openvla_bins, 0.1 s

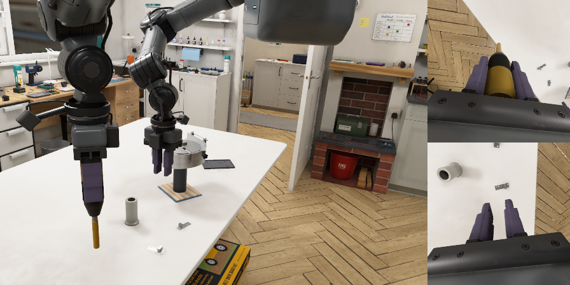R -145 77 991, -6 94 32, 92 18 -36, 22. L -209 80 607, -5 94 33, -32 -33 89, 36. Base. Camera 652, 6 -94 -33

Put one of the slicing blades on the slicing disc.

128 128 128 128 128 128 61 128 128 128 128 128 128 74 129 137 132
